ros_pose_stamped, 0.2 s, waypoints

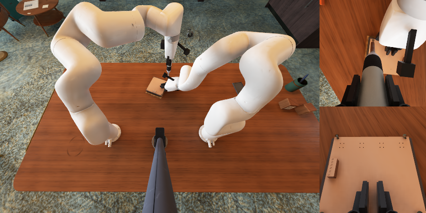R 413 -27 57, 31 71 -64, 92 -40 0, 10. L 467 -59 256, 0 0 -100, -96 26 0, 31. Camera -100 0 786, 42 0 -91, 0 -100 0
right_pose: {position: {x: 0.4128, y: -0.0272, z: 0.0569}, orientation: {x: -0.757, y: -0.496, z: -0.357, w: 0.233}}
right_gripper: {position: 0.0099}
left_pose: {position: {x: 0.4667, y: -0.0588, z: 0.2563}, orientation: {x: 0.607, y: -0.795, z: -0.002, w: 0.001}}
left_gripper: {position: 0.0311}

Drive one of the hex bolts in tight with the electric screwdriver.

right_pose: {position: {x: 0.4110, y: -0.0278, z: 0.0530}, orientation: {x: -0.759, y: -0.496, z: -0.353, w: 0.233}}
right_gripper: {position: 0.0100}
left_pose: {position: {x: 0.4668, y: -0.0588, z: 0.2572}, orientation: {x: 0.607, y: -0.795, z: -0.002, w: 0.001}}
left_gripper: {position: 0.0000}
